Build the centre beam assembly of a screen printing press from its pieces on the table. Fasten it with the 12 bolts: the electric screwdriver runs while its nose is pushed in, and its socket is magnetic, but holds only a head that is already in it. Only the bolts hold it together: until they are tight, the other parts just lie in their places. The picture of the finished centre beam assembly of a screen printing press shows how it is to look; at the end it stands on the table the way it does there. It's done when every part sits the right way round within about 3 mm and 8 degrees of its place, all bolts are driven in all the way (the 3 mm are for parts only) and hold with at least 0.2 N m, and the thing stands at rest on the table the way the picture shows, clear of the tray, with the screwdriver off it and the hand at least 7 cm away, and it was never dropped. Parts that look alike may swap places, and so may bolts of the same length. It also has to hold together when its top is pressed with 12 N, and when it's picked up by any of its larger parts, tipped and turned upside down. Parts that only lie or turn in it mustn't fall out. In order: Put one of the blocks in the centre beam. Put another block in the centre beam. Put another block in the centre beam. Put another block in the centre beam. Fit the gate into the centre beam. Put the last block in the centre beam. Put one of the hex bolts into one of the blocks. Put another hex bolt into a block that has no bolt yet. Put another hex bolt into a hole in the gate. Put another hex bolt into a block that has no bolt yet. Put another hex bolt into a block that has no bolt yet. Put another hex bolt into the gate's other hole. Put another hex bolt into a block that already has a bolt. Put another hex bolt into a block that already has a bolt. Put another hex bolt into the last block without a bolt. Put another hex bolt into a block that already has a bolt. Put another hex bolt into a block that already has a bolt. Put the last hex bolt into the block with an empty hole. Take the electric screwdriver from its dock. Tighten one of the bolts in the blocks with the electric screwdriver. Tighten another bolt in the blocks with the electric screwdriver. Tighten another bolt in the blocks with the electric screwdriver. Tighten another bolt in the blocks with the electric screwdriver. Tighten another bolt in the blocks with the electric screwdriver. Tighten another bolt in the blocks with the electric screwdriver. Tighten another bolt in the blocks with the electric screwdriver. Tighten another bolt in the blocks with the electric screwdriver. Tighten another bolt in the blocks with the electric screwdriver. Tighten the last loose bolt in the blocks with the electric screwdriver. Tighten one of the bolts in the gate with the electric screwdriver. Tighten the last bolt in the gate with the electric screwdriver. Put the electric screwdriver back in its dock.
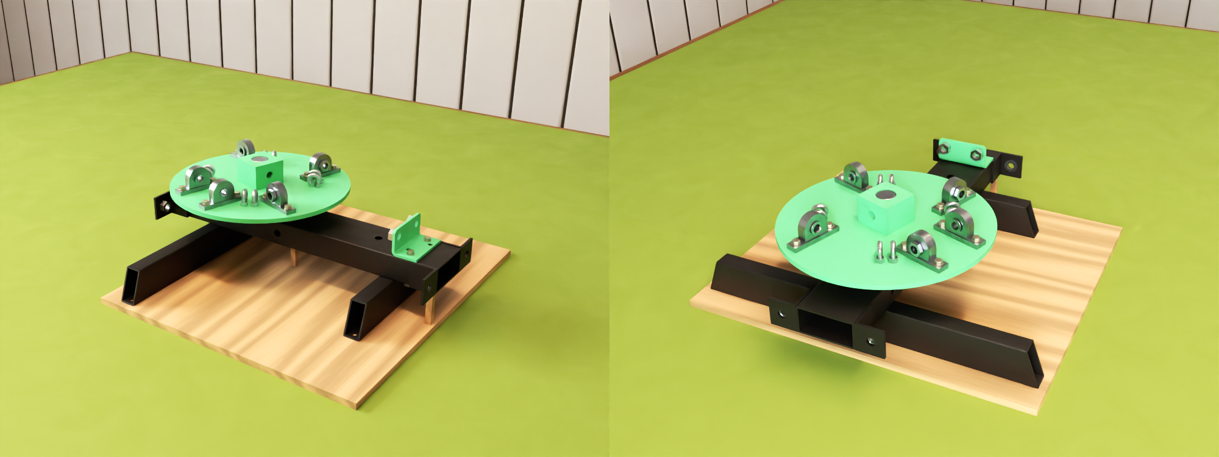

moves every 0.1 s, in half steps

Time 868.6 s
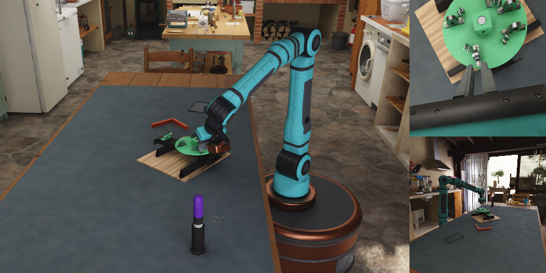C526 R500686611471586542582500557014

R502446426490500493507
R502446402487498491500
R502448385487498491513
R504452376485498490500
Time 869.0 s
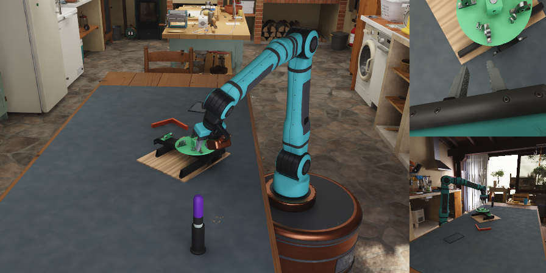C526 R500677595475590536582499558034

R505458371485498490512
R507460368485498490500
R506462367485500490504
R506464364486500492500
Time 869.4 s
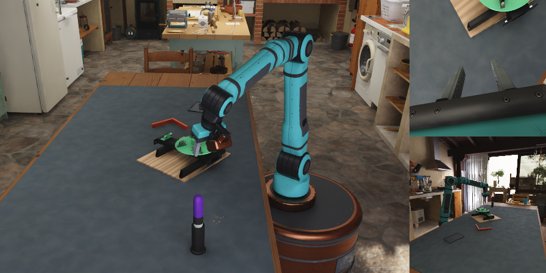C526 R501671573481594528581499558050

R504466363486500492500
R504468363486498492500
R503468365485498490500
R501468368485498490500
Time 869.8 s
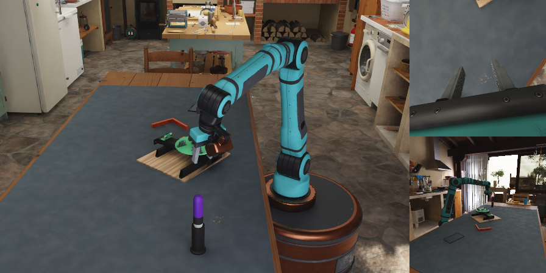C526 R501667554484596522581500559050

R501468368485498489500
R502470368485498489500
R503472366484498491500
R504474369484498491500
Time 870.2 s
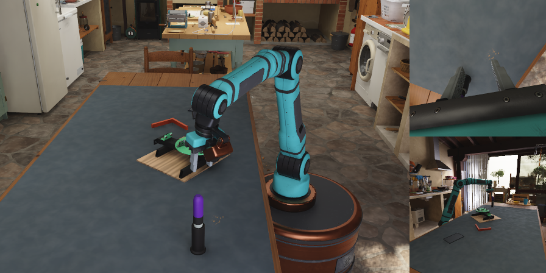C526 R501661529491599513580500560050

R504476369484498491500
R502478370486500489500
R504482371484500488500
R505488379486498489500
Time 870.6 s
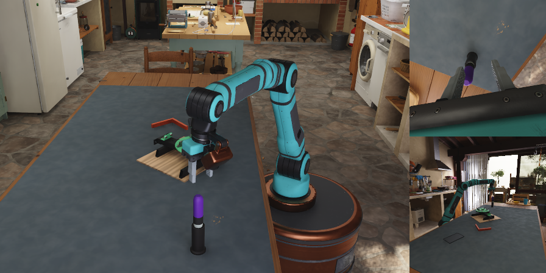C526 R501658507497600505580500560050

R506494402487498490500
R503508432
R502514461494500498500
hold
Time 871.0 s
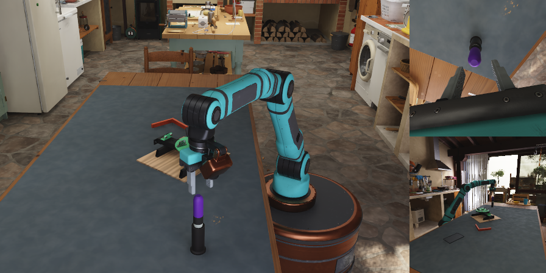C526 R502660496500600501580500561050

hold
R503498500
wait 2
R502498501
E500495
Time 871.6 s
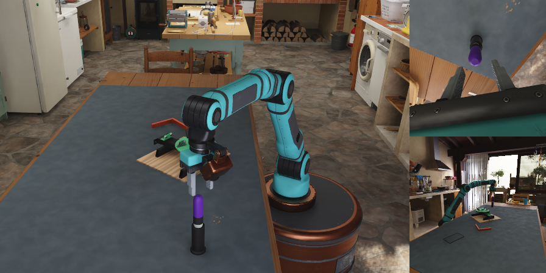C526 R502660495500600500580500561050

E500476
E500446
E500418
E500405
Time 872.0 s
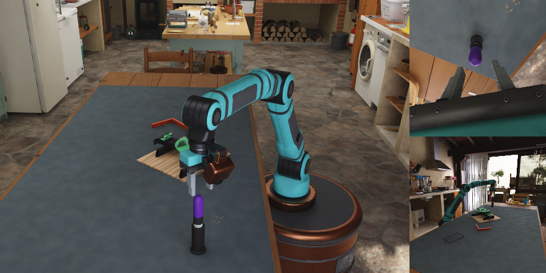C526 R502660495500600500580500561050

E500414
E500442
hold
hold
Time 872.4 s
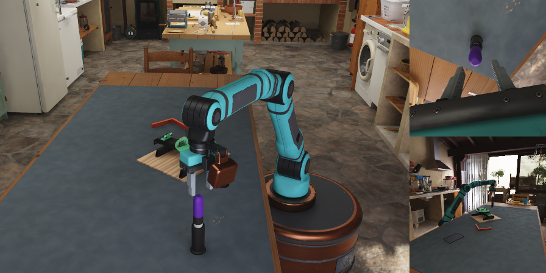C526 R502660495500600500580500561050

hold
hold
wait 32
R500498503500500500496
R496500505
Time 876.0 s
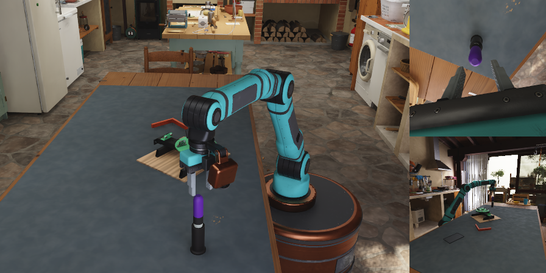C526 R502660495500600500580500561046

R491506506
R491516506500500497500
R494530505
R498546503
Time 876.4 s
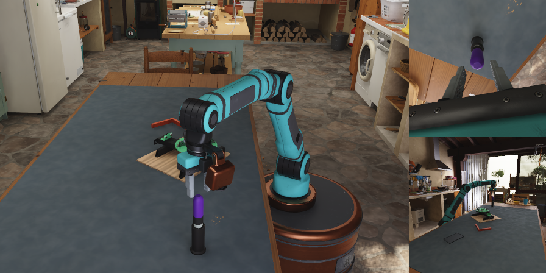C526 R500663496501600500580499561046

R500558503500500500500
R502566501
R503570502
R503564502
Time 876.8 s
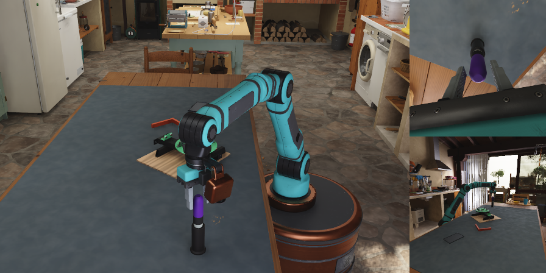C526 R500674496501600500580499561046

R503556502
R502544501
R502534501
R502522501
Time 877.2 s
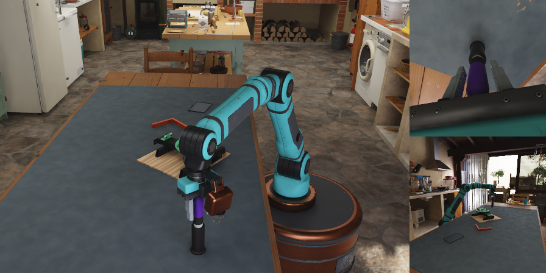C526 R500682496501600500580499560046

R503514502
hold
hold
R502498501
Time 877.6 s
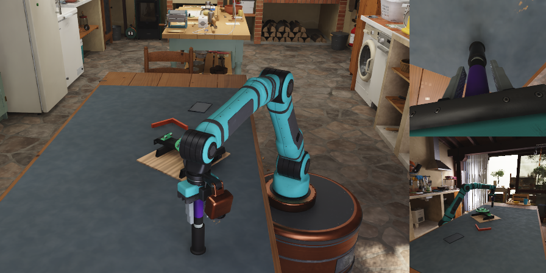C526 R500685496501600500580499560046

R502498501500500500460
R502498501500500500460
R502496501500500500467
hold
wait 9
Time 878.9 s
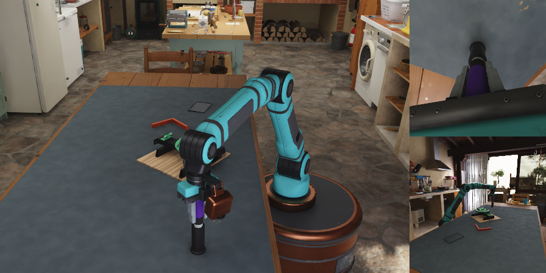C526 R500685496501600500580499560029

R503488502
R502468501
R502442501
R500416503
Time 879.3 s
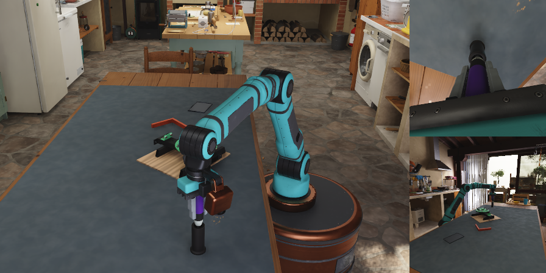C526 R500680496501600500580499561029

R502396501
R502380504
R501384518
R492416557
